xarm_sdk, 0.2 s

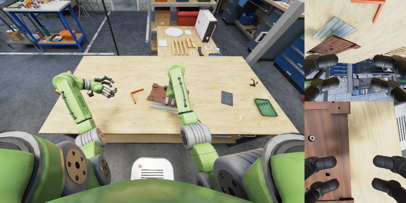R 508 -121 196, -4 -3 -100, -96 28 3, 47, tips 19 -32 131, 18 32 131, -18 32 130, -18 -32 131. L 557 252 276, 40 -67 -63, 88 48 5, 45, tips 18 31 131, 18 -31 130, -18 -30 130, -18 31 130. Base. Camera 104 2 811, 54 0 -84, 1 -100 0
right.set_servo_cartesian([508.4, -121.4, 196.5, 178.3, -2.1, -106.4])
right.set_gripper_position(320)
right.move_thumb(18.7, -31.8, 130.6)
right.move_index(18.4, 31.6, 130.7)
right.move_middle(-18.4, 31.5, 130.4)
right.move_ring(-18.4, -32.1, 130.9)
left.set_servo_cartesian([556.9, 251.5, 276.3, 175.1, 51.0, 114.9])
left.set_gripper_position(305)
left.move_thumb(18.4, 30.7, 131.1)
left.move_index(18.4, -30.5, 130.4)
left.move_middle(-18.4, -30.4, 130.3)
left.move_ring(-18.4, 30.8, 130.3)
base.move(0.0, 0.0, 0.0)

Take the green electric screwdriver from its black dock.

right.set_servo_cartesian([508.1, -121.7, 196.6, 178.3, -2.1, -106.4])
right.move_thumb(18.7, -31.7, 130.6)
right.move_index(18.4, 31.9, 130.8)
right.move_middle(-18.4, 32.0, 130.4)
right.move_ring(-18.4, -32.1, 131.0)
left.set_servo_cartesian([558.5, 299.6, 263.0, 190.5, 42.4, 140.2])
left.set_gripper_position(314)
left.move_thumb(18.4, 31.7, 130.1)
left.move_index(18.4, -31.5, 130.4)
left.move_middle(-18.4, -31.1, 130.1)
left.move_ring(-18.4, 31.3, 130.4)
base.move(0.0, 0.1, 0.0)
